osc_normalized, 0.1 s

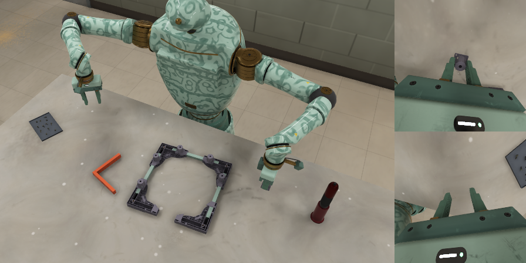R 428 -331 123, 0 0 -100, 57 -82 0, 44. L 468 464 81, 1 -2 -100, 100 2 1, 26. Base. Camera 1201 548 1134, -60 -30 -74, -44 90 0

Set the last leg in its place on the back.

[0.000, 0.000, 0.000, 0.000, 0.000, 0.000, 0.20, 0.131, -0.063, 0.004, 0.000, 0.000, 0.000, 0.71, 0.000, 0.000, 0.000]
